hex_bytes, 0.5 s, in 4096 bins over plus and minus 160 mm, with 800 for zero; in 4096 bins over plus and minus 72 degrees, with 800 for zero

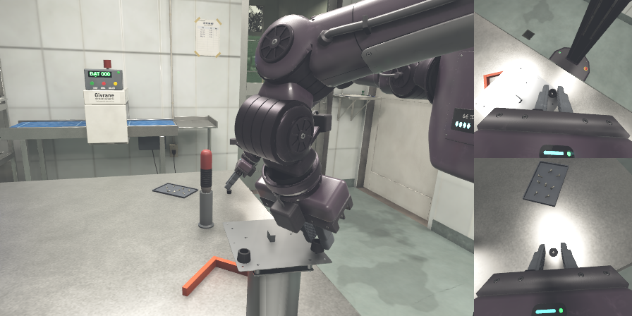R -20 411 1161, -57 82 4, 8 0 100, 30. L 125 226 425, 40 82 41, 71 0 -70, 17. Base. Camera 447, 1 25 97, 100 -3 0

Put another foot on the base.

7A77F7884800800800B927DF7F68348037F5802FFA800800800
